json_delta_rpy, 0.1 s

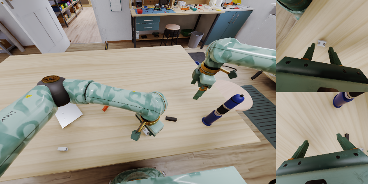R 473 -340 131, 0 0 -100, -94 34 0, 95. L 331 -70 53, 0 0 -100, 83 55 0, 45. Base. Camera 179 -9 519, 62 -8 -78, -12 -99 0

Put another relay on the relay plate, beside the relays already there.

{"left": {"position": {"x": 0.2, "y": -0.6, "z": -1.2}}}
